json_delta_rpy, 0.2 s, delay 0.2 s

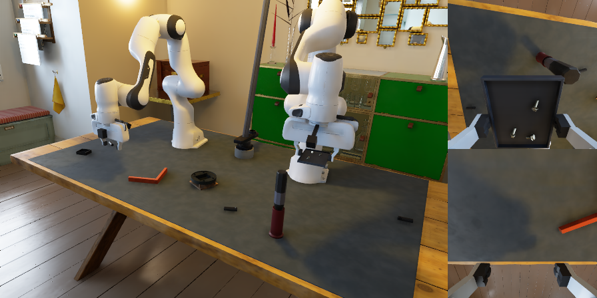R 550 -360 141, 0 0 -100, 0 100 0, 80. L 500 517 290, 1 0 -100, 13 -99 0, 78. Camera 1394 772 633, -79 -51 -35, -55 83 3

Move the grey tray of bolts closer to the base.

{"left": {"position": {"x": 7.6, "y": -43.8, "z": 8.5}, "grip": 0.85}}
